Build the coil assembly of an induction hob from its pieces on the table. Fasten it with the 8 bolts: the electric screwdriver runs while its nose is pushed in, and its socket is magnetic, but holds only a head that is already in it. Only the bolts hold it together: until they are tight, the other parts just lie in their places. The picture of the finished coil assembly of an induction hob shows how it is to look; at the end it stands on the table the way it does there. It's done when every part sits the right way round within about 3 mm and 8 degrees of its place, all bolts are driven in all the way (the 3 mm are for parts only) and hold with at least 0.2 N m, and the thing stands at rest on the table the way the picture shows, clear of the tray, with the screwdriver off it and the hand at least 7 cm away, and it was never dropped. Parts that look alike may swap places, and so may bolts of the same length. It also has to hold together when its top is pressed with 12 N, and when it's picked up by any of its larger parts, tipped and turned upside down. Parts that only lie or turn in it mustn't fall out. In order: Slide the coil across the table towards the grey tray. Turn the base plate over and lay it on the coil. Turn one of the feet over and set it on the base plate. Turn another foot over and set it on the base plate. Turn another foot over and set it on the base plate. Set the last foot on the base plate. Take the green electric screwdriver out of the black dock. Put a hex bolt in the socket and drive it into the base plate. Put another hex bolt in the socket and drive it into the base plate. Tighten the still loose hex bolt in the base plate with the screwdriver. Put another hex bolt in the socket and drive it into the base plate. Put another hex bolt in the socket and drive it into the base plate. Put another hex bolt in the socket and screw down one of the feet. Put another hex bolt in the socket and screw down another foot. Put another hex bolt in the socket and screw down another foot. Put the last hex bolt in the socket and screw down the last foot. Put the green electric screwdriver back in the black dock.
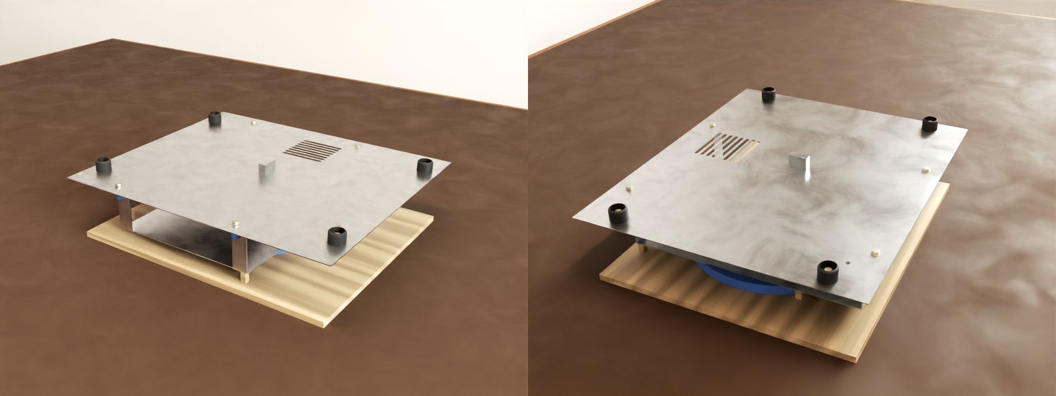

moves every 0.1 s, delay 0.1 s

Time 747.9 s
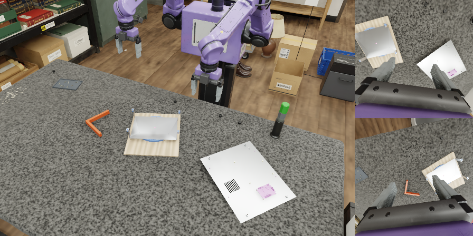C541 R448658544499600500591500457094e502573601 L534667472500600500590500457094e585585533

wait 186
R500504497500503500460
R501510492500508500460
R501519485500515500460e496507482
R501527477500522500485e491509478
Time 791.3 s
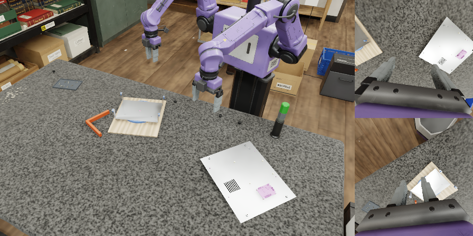C541 R472677567499600500573501432037e530572602 L533666458500600501573500431094e601585500

hold
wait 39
L502501498500497500476
L506504494500492500500
L512508487500484500500
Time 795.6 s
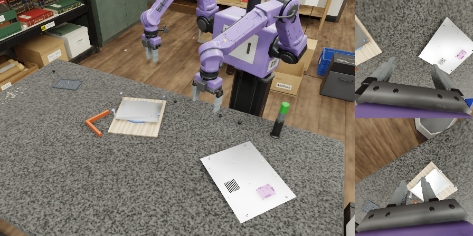C541 R472677567499600500573501432037e530572602 L534667458500600501574500433077e601585500

L518512481500476499500
L523516476500470499500
L527518473499465499500
L530519471499461499500
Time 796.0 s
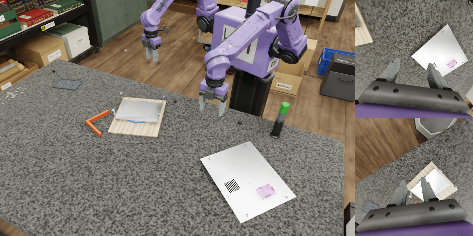C541 R472677567499600500573501432037e530572602 L540671451501600501590500457070e601585500

L531519470499459499500
L531520470500459499500
L531521470500460498500
L531522470500460498500
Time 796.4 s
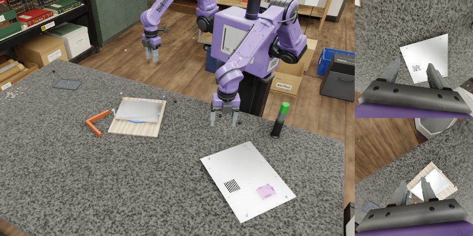C541 R472677567499600500573501432037e530572602 L550678440502600501600498505070e600587498

L531522470500460498500
L530521470500459499500
L530520469500459499500
L530520469500460499500
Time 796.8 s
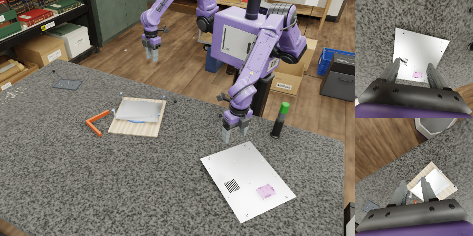C541 R472677567499600500573501432037e530572602 L561686430503600503585496552070e598591493

L529519468500460499500
L529519469500460499500
L529519469500459499500
L530520470501459499500
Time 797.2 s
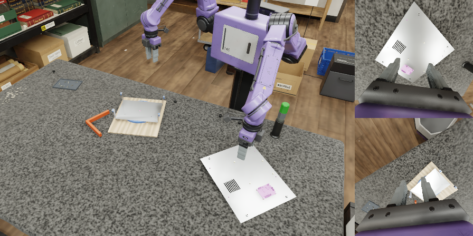C541 R472677567499600500573501432037e530572602 L571692418502600505550494586070e598598485

L531521471501460499500
L531521472501460500500
L530519473500461500500
L527517474500463500500
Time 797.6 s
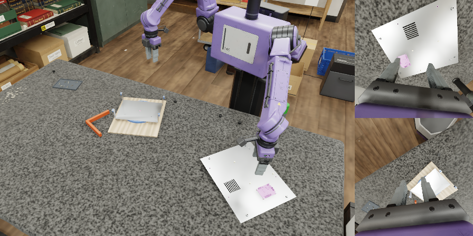C541 R472677567499600500573501432037e530572602 L582700408500600508503492600070e600606477

L524515475500467500500
L519514479500473500500
L513511484500480500500
L508507490500487500500
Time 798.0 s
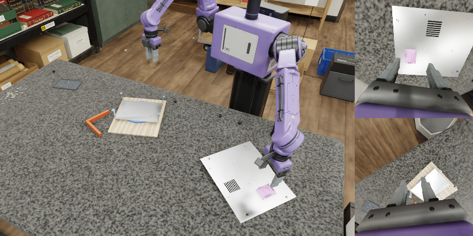C541 R472677567499600500573501432037e530572602 L589704400497600508468492594070e604613471

L504503495
R500500501
hold
hold
hold
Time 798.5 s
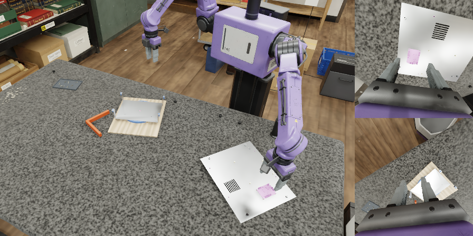C541 R472677567499600500573501432037e530572602 L591706398496600508457491590070e605616469

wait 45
L500502500500500500490
L500510501
L499521502
L499534503
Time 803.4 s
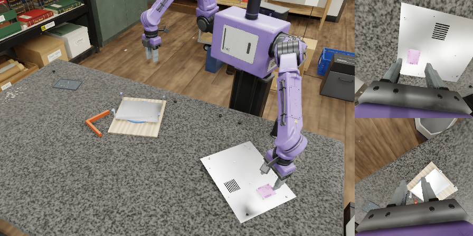C541 R472677567499600500573501432037e530572602 L591707398496600508457492590060e605616469

L498542503
L499543504
L500539503
L500529503499500500500
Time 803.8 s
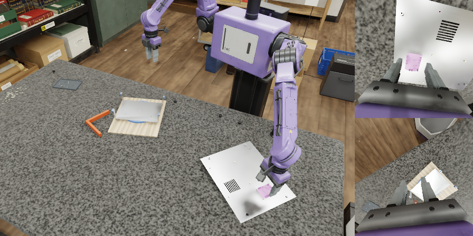C541 R472677567499600500573501432037e530572602 L591720399497600508457491590060e604624466

L500520503
L499510502
hold
hold
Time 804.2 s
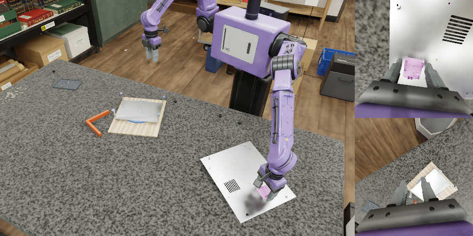C541 R472677567499600500573501432037e530572602 L591729400497600507457492590060e603628466

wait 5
L501501500
L501502499
L501503499
hold
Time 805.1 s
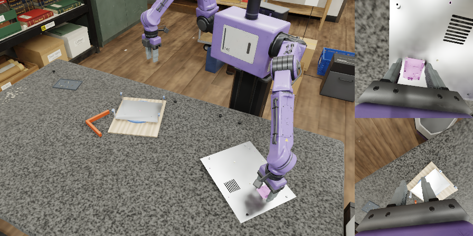C541 R472677567499600500573501432037e530572602 L591729399497600507457492590060e603629465

L500502500
hold
L500502500
hold
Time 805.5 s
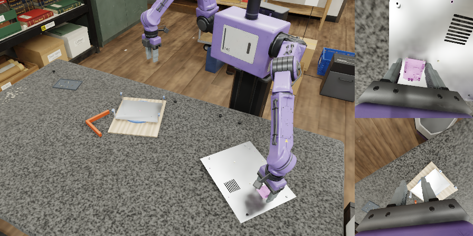C541 R472677567499600500573501432037e530572602 L591730399497600507457492590060e604630465

L500501501
L500501501
hold
L500502500
L500500500
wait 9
L500500500500500500460
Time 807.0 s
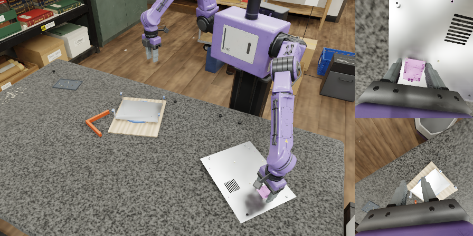C541 R472677567499600500573501432037e530572602 L591730399497600507457492590060e604630465

L500500500500500500460
L500500500500500500460
L500500500500499500490
L500500500500499500490
L500500500500500500490
hold
L499500500
L498499499500502500500
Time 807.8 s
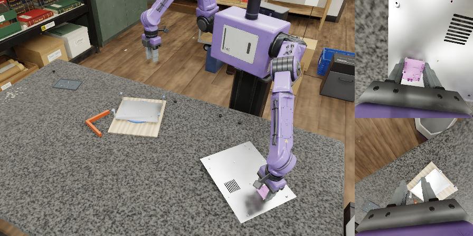C541 R472677567499600500573501432037e530572602 L591730400497600507457492590048e604630465

L497499499500504500500
L496499498500505500500
L495500499500507500500
L493500499500508501500
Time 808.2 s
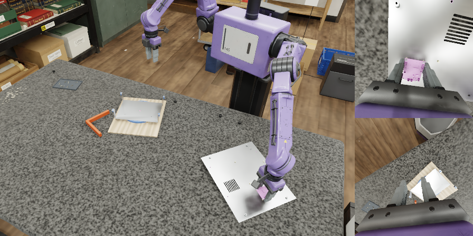C541 R472677567499600500573501432037e530572602 L590730399497600507462492592048e603630465

L492499499500511501500
L491499498500512500500
L490499497500514500500
L489499497499516500500
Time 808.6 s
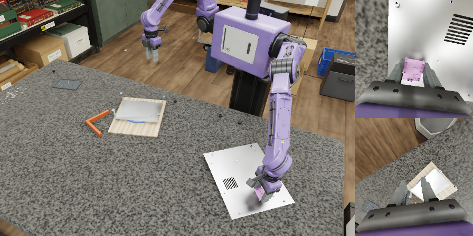C541 R472677567499600500573501432037e530572602 L587730398498600507474493596048e603632465

L488499498499517501500
L488499499500519501500
L486500500500520501500
L485500500500521500500
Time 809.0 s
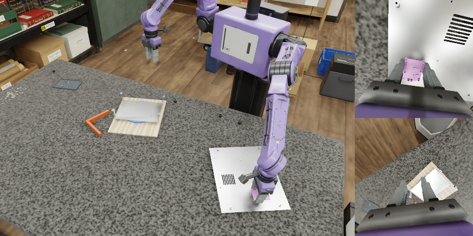C541 R472677567499600500573501432037e530572602 L583730397499600507496493600048e602634465

L485499501499521500500
L485499502499521500500
L485499503499521501500
L485499504499521501500
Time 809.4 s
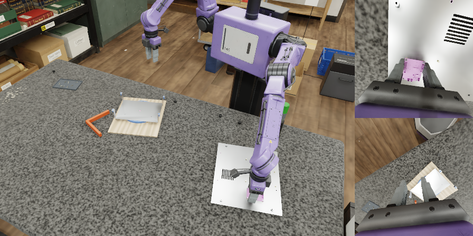C541 R472677567499600500573501432037e530572602 L578730397501600505523495597048e601636466

L484499505499521501500
L484499507499521501500
L484498508499520501500
L484498510499520501500
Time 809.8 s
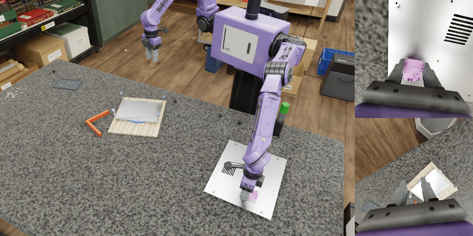C541 R472677567499600500573501432037e530572602 L572729399502600503548497588048e599636467

L484499511500520501500
L485499512500520501500
L486499513500520502500
L487499513499520502500
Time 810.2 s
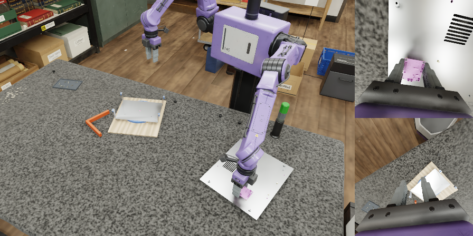C541 R472677567499600500573501432037e530572602 L567729403501600501569498572048e596633469

L488499515500520502500
L489499516500520501500
L490499517500520501500
L491499518500520502500
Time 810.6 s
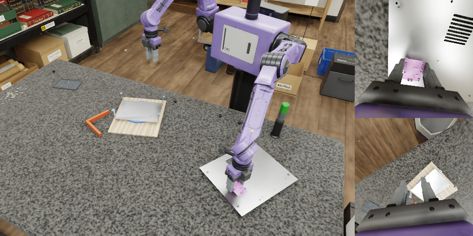C541 R472677567499600500573501432037e530572602 L563729407499600499586501551048e595629471

L492498519500520502500
L493498519500520503500
L494497519500519504500
L495496519500519504500
